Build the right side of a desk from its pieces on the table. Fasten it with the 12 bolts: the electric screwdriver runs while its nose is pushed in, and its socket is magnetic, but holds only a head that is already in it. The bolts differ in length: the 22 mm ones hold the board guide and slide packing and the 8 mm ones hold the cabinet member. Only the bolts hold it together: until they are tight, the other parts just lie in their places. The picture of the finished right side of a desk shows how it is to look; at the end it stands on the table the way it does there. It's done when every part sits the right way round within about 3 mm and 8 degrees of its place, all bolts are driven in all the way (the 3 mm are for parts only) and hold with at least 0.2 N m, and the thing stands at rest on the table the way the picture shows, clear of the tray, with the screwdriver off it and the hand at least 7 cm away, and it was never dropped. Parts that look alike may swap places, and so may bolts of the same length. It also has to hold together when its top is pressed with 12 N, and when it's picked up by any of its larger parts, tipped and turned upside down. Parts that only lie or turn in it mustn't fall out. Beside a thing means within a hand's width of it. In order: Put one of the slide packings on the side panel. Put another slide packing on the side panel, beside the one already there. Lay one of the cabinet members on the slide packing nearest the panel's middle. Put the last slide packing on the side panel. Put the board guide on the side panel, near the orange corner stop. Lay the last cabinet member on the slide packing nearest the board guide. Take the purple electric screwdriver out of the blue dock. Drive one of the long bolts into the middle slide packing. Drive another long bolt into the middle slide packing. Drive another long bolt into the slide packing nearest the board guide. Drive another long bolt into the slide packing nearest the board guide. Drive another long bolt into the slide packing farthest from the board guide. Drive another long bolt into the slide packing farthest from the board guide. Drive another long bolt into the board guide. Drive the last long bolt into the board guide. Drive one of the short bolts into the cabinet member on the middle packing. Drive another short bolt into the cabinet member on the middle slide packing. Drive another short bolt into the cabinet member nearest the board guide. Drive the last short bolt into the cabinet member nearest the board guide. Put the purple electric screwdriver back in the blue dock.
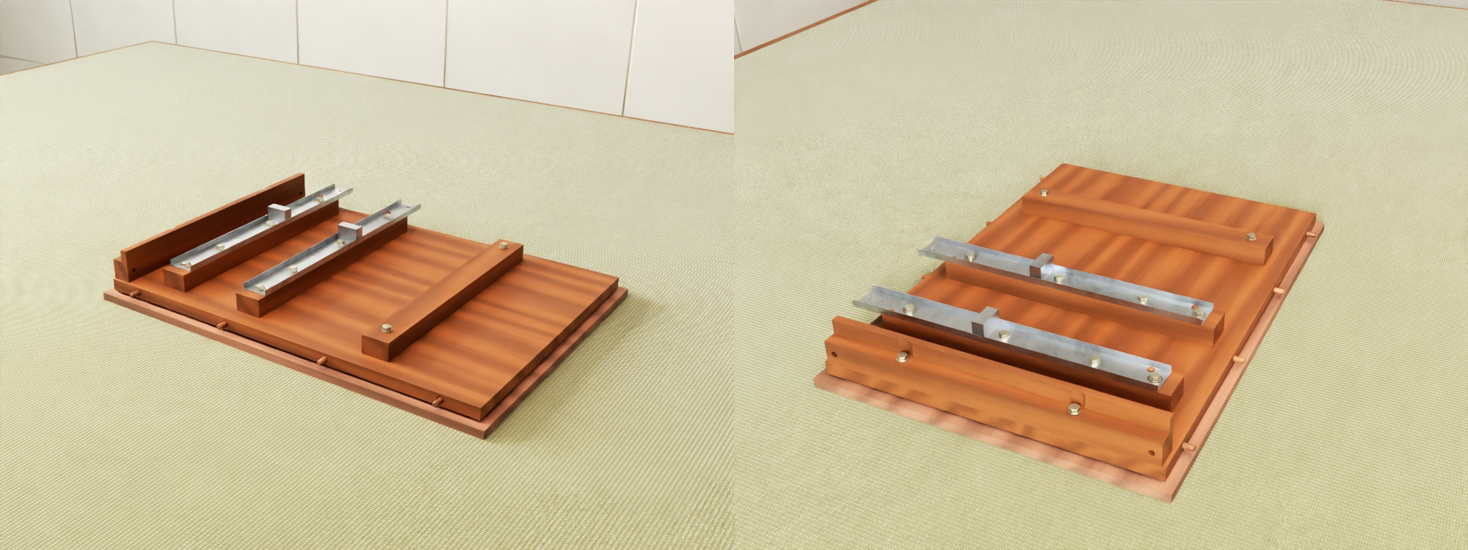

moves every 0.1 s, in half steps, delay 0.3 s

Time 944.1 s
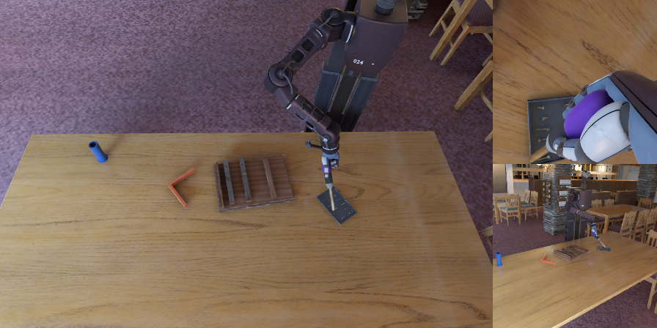C559 R583766397504567426535568564022t514523604i520555605m506559605r492536547l482535543e529693453

R504480494518526476500
R506480494518528476500
R504480494518528476500
R504480496516526478500t500514496
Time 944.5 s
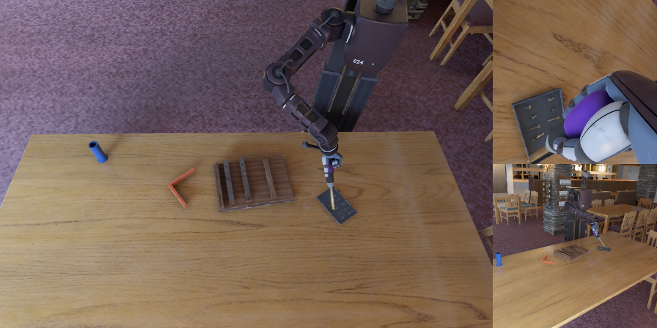C559 R583762396503576435557552564021t514523604i520555605m505558604r492536547l482535543e528693454

R502480494516526478500
R504482494516528478500
R504482494516530478500
R506482494516530480500e496500504
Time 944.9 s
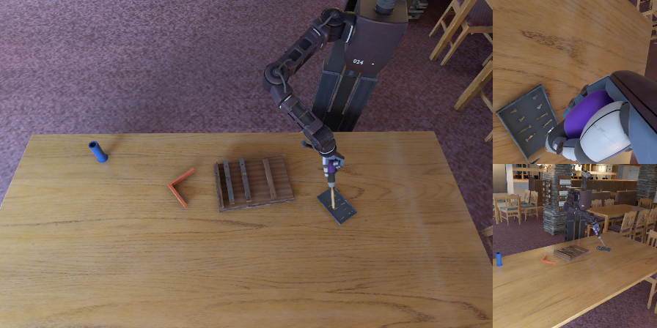C559 R584759395505582443575535557021t515523604i520555605m505558604r492536547l482535543e528695455

R504480492516530480500
R506482492516532480500
R506480490518532482500t499514496
R506478492518532482500
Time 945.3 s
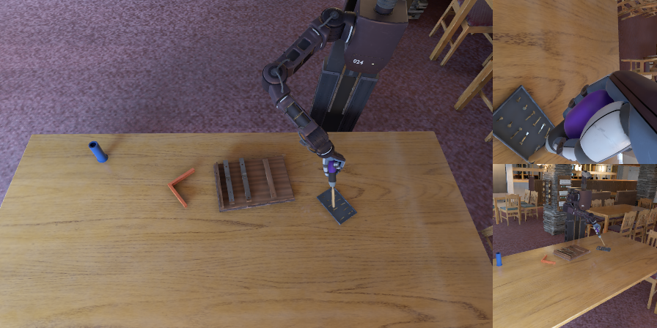C559 R584756394506587452589517543021t515523604i520555605m505558604r492536547l482535543e527695456

R506476490518530484500
R508478490518530486500
R510474486520530488500
R510474484522532488500e508484488
